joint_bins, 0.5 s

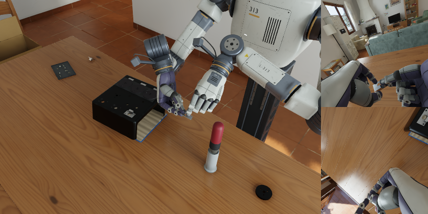R joints 38 13 -20 105 56 -98 134, 567 -19 1032, 15 97 -21, 21 -24 -95, 0, tips 15 40 124, 17 51 125, 7 45 63, -10 43 56, -22 42 51. L joints 73 22 -76 118 23 -103 106, 550 5 1043, 35 -22 -91, -89 -38 -25, 9, tips 15 -29 125, 15 -64 125, 6 -44 74, -10 -40 66, -21 -39 59. Torso joints 706. Base. Camera 1074 361 1611, -55 -51 -66, -68 74 0

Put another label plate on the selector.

128 128 128 128 128 128 128 0 128 128 128 128 128 128 128 128 128 128 128 128 128 128 128 126 127 126 125 125 131 128 25 128 128 128 128 128 128 128 128 128 128 128 128 128 128 128 128 128 128 128
